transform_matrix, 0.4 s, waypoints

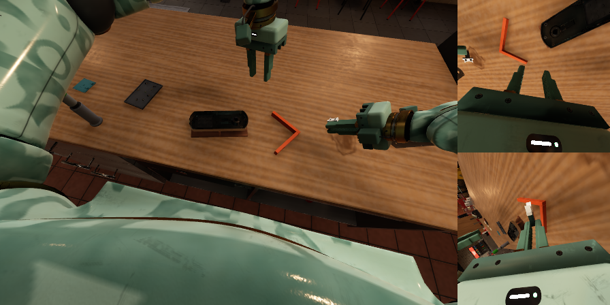R 477 -227 126, 34 60 -72, -33 -64 -69, 9. L 551 14 207, -5 -19 -98, 44 88 -19, 37. Base. Camera 160 13 506, 40 9 -91, 23 -97 0
right matrix: 0.880 -0.331 0.342 0.477 -0.476 -0.639 0.605 -0.227 0.018 -0.694 -0.719 0.126; gripper: 0.009
left matrix: -0.896 0.441 -0.052 0.551 0.442 0.876 -0.191 0.014 -0.039 -0.194 -0.980 0.207; gripper: 0.037
base: 0.000 0.000 0.000

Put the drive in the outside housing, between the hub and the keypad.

right matrix: 0.954 -0.138 0.266 0.518 -0.299 -0.421 0.856 -0.146 -0.006 -0.897 -0.443 0.143; gripper: 0.000
left matrix: -0.966 0.255 -0.038 0.565 0.256 0.933 -0.251 -0.051 -0.029 -0.252 -0.967 0.223; gripper: 0.041
